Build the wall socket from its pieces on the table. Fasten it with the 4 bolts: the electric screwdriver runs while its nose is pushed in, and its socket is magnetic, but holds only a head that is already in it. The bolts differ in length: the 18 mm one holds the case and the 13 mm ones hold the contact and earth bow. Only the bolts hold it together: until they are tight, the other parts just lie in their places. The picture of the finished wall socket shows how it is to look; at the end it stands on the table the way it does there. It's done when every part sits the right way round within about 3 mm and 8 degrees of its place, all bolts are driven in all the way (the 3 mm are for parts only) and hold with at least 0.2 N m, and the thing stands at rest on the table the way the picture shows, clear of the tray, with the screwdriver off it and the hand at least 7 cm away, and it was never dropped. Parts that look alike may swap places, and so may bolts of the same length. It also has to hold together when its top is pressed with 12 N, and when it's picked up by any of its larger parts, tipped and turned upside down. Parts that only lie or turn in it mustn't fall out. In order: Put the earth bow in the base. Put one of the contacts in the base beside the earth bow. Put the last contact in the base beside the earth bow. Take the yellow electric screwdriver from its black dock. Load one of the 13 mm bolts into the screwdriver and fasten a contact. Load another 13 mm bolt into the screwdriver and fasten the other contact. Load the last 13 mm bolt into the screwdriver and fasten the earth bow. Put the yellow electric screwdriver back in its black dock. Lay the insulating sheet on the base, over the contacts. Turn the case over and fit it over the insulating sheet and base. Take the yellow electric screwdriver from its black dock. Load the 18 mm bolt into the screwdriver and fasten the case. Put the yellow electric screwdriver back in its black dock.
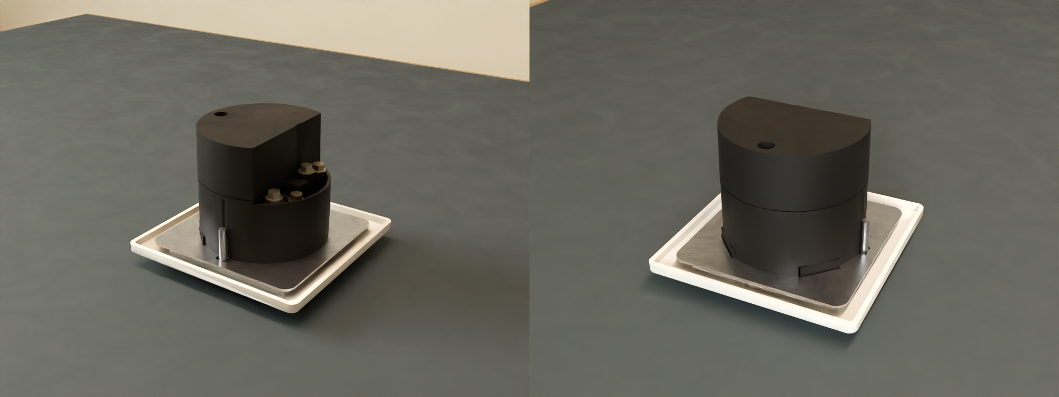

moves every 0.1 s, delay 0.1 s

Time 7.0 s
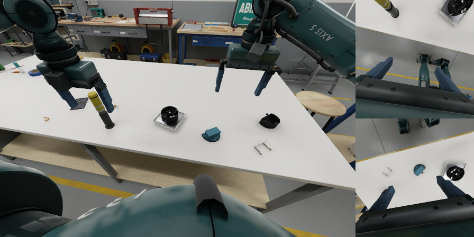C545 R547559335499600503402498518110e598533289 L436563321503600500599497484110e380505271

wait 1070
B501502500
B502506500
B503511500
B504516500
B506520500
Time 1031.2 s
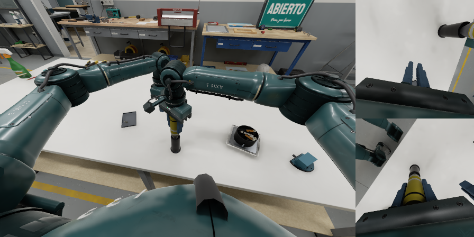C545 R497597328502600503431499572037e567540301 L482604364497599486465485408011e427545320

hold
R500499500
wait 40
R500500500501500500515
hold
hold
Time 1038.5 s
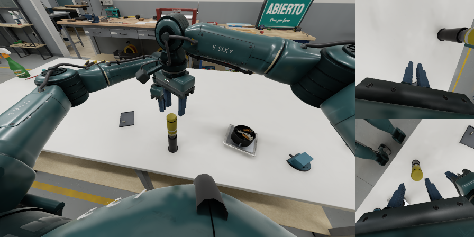C545 R497573328502600504431499572052e566528300 L482604364497599486465485408011e428545320

B499468501
B499467500
B499467500
B499470500
B500475500
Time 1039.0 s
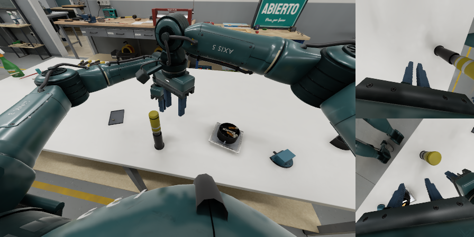C545 R497573328502600504431498572052e565528300 L482604364497599486465485408011e427545320

B500480500
B500487501
B499494500
hold
hold
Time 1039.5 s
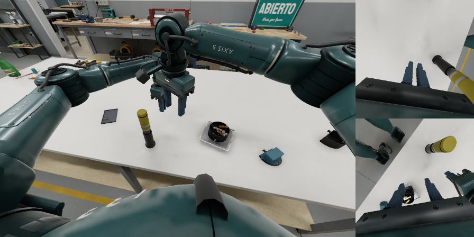C545 R497573328501600504431498572052e565528300 L482604364496599486465485408011e427545320

hold
hold
hold
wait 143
R501500500
R503502500
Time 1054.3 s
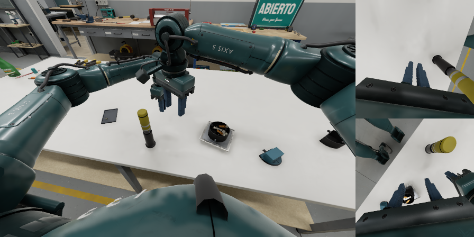C545 R497573328502600504431498572052e566528300 L482604364497599486465485408011e427545320

R509504499500501500503
R520507498500502500500
R532510497500502500500
R541514497500503500500
R545517496500504500500
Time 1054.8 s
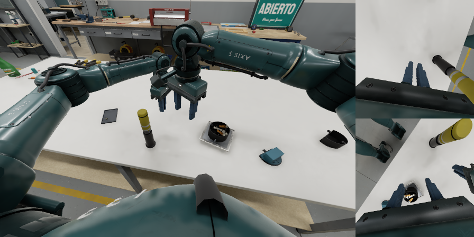C545 R508576327502600504433498574055e574529299 L482604364497599486465485408011e427545320

R546518496499504500500
R546518495499504500500
R548517494500504500500
R548516493500504499500
R547516494499504499500
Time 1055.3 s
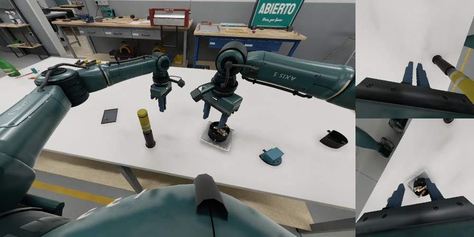C545 R533586325501600504438498579055e597535290 L482604364497599486465485408011e427545320

R545517495499504500500
R546519495500503500500
R546519495500503500500
R547517496500504500500
R547515497500504500500
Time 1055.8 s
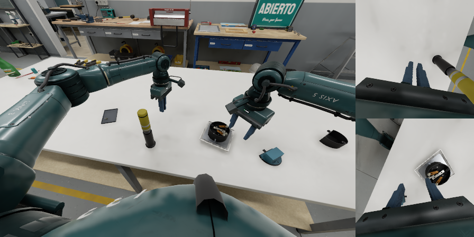C545 R558595322501600503444498583055e614541276 L482604364497599486465485408011e427545320

R548516497500504500500
R549517495500504500500
R549517493499504499500e517501471
R547518493499504499500
R545518494500504500500
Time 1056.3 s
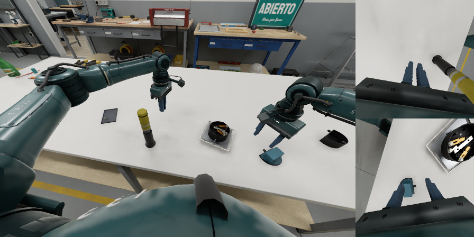C545 R584604319502600502450499587055e626543260 L482603364497599486465485408011e427545320

R542520495500504500500
R536522496500504500500
R527523497500504500500
R515522497500503499500
R506518498500502499500
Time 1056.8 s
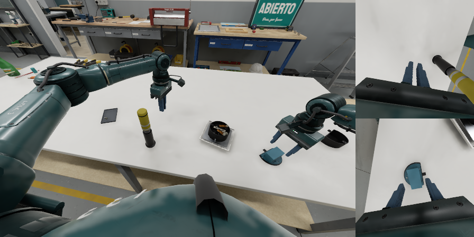C545 R603615317502600502457499590055e630546249 L482603364497599486465485408011e427545320

R501512500
R500507500500501500500
R499503500
hold
hold
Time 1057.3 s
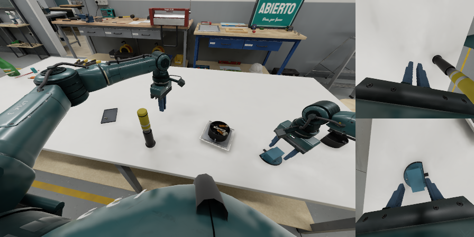C545 R603620317502600502458499591055e630548249 L482603364497599486465485408011e427545320

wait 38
R500502500
R499505500
R499510501
R499513502
R499514502
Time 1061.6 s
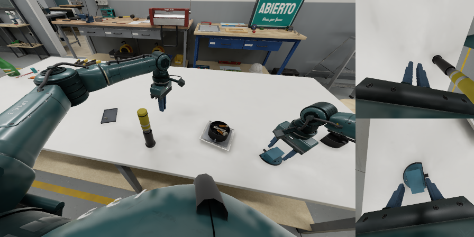C545 R603622317502600502458499591055e630548250 L482603364497599486465485408011e427545320

R500513501
R501508500
R501505499
hold
hold
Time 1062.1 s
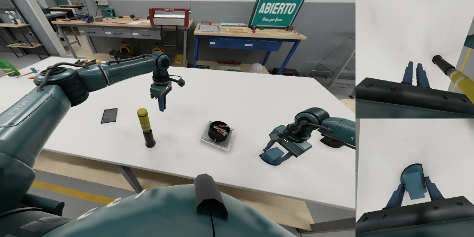C545 R603627317502600502458499591055e629550251 L482603364497599486465485408011e427545320

R500500500500500500472
hold
hold
hold
hold
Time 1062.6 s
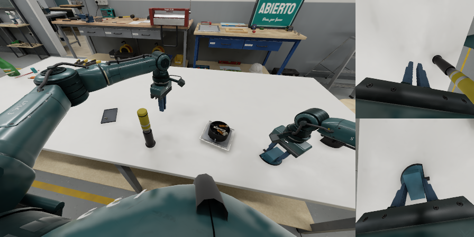C545 R603628317502600502458499591037e629550251 L482603364497599486465485408011e427545320

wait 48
R500498501
R500496501
R500490500
R500482499500501500500
R497477500500505500500e502489498
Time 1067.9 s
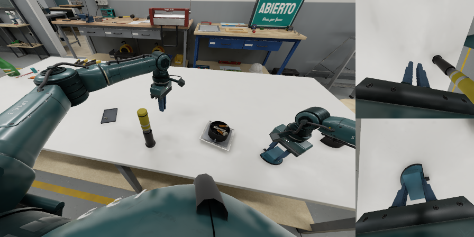C545 R603626317502600502458499591036e629550251 L482603364497599486465485408011e427545320

R493475503500510500500
R488478506500516500500
R484482509500522500500
R482485509500526500500
R480487509500527500500
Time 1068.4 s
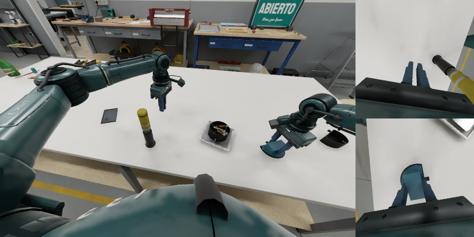C545 R598614320503600502481499598036e629546253 L482603364497599486465485408011e427545320

R479488510500528500500
R478488511500528500500
R478487511501528500500
R479487511501528500500
R478487511500528500500
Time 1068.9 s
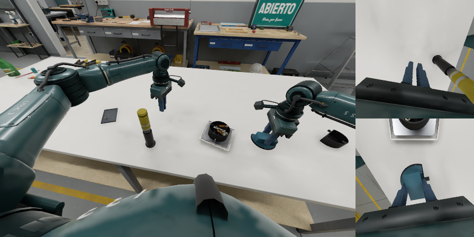C545 R587608325503600500532499595036e625545261 L482603364497599486465485408011e427545320

R479487510500528500500
R479487510500528500500
R480489510500528500500
R479492512500528500500e487495517
R477495513500528500500
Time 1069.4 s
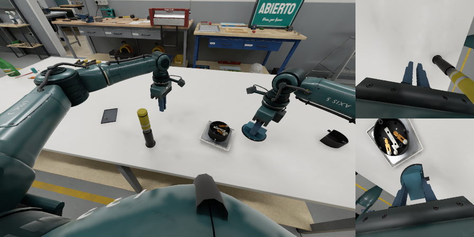C545 R575601332503600498575499566036e619544270 L482603364497599486465485408011e427545320

R476498513500528500500
R476502512500528500500
R477501513501528500500
R477501513501529500500
R477502513500528500500
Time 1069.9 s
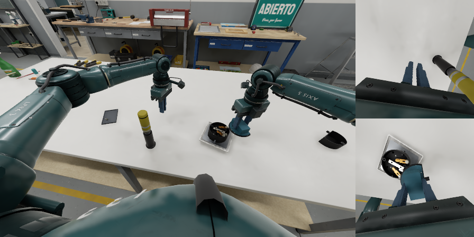C545 R563602339502600497598499519036e610546280 L482605364497599486465485408011e428546320

R477503514500528500500
R477503513500527500500
R478503511501526500500
R482505509501522500500
R487509507500517501500
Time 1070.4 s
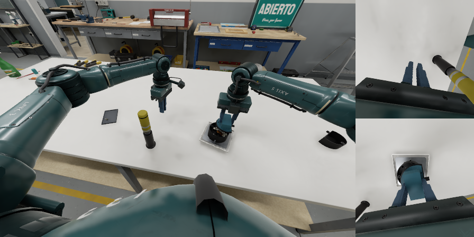C545 R551604346500600496595499468036e600548288 L482605364497599486465485408011e428546320

R492513504500511501500
R496514501500505500500
R499510500
R500506500
hold
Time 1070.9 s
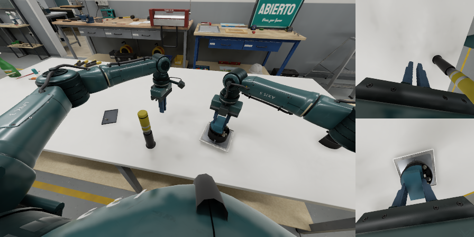C545 R547610348499600497588499452036e596551290 L482605364497599486465485408011e428546320

hold
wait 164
R500500500
R500501500
R500502500
R501502501
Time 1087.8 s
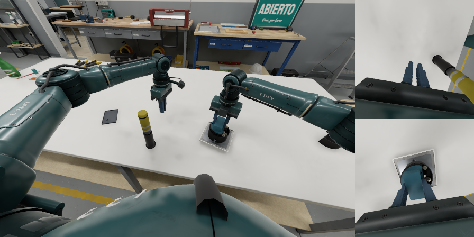C545 R547611348499600497588499452036e596551290 L482605364497599486465485408011e428546320

R500502500
R499502498
R499502499
R501502500
R501502501
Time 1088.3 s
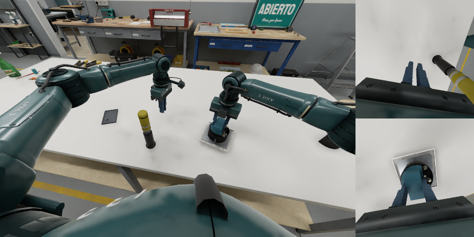C545 R547612348499600497588499452036e596552290 L482605364497599486465485408011e428546320

R499502501
R499502500
R500502499
hold
R500502500
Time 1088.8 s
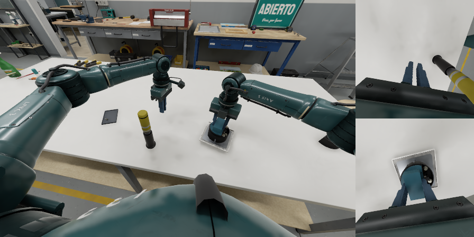C545 R547613348499600497588499452036e596552290 L482605364497599486465485408011e428546320

R500502501
R501502500
hold
R500502499
hold
R501502499
hold
R499502500
hold
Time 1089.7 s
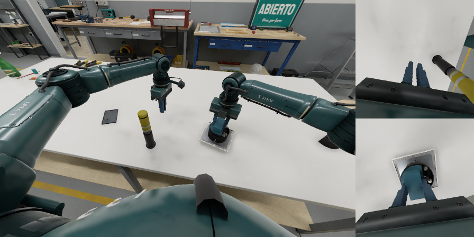C545 R547613348499600497588499452036e596552290 L482605364497599486465485408011e428546320

R500502500
hold
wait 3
Re499509499
hold
hold
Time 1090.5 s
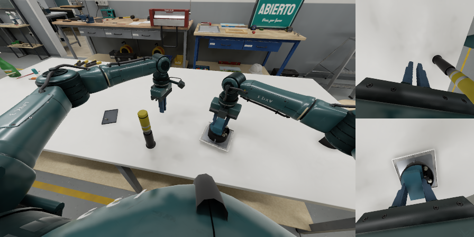C545 R547612348499600497588499452036e596553290 L482605365497599486465485408011e428546320

hold
hold
hold
hold
R500502500
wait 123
R501502500
hold
R501502499
R501502498
R501502499500501500500
hold
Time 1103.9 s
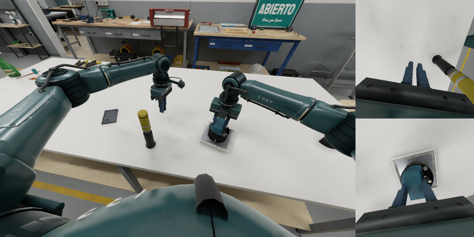C545 R547613348499600497588499452036e596554289 L482605364497599486465485408011e428546320

R500501500
hold
R500501499
hold
R500502500
R500502501
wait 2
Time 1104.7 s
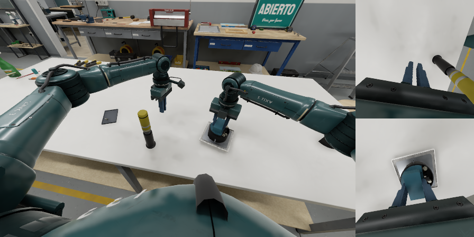C545 R547613348500600497587499451036e596554290 L482605365497599486465485408011e428546320

hold
hold
hold
hold
hold
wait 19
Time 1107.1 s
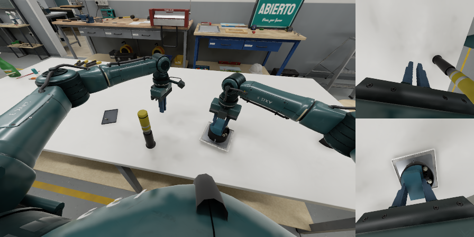C545 R547613348499600497587499451036e596554289 L482605364497599486465485408011e428546320

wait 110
R500501500
R500503500500499500500
R500504500
R500505500
hold
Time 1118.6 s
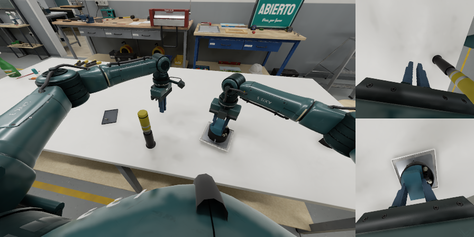C545 R547614348499600497588499452036e596555290 L482605365497599486465485408011e428546320

R500505499
hold
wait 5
Re500507498
hold
hold
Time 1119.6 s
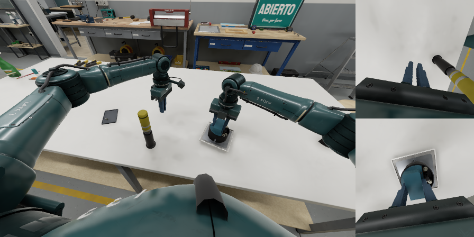C545 R547614348499600497588499452036e595555289 L482605365497599486465485408011e428546320

hold
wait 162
R500505500500500500515
R500505500500500500514
hold
hold
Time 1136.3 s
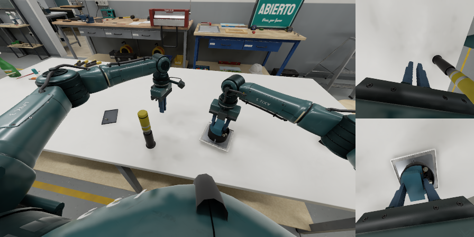C545 R547615348500600497588499452049e595556289 L482605364497599486465485408011e427546320

hold
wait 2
R500498499
R500494499
R500488501
R501483501500500500468
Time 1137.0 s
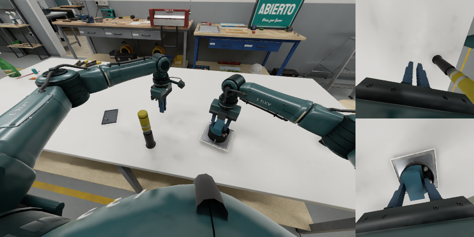C545 R547614348499600497588499452050e596556289 L482605364497599486465485408011e428546320

R506480500500501499500
R515479499501502498500
R528482498502503497500
R539488497502504496500
R547492496503506495500
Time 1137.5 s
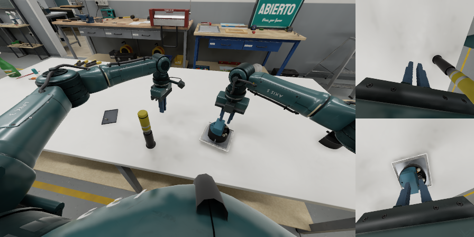C545 R553604348502600499586498450019e600551287 L482605364497599486465485408011e428546320

R552493495503507494500
R554496495503507494500
R554498496504506495500
R554498497504506495500
R554498497504506494500
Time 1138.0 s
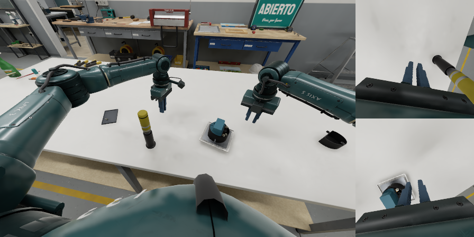C545 R581601346512599504579493440018e613548276 L482605364497599486465485408011e427546320

R553499497504506494500
R552500496504506494500
R552502495505506494500
R552505496505507495500
R552507497505507495500
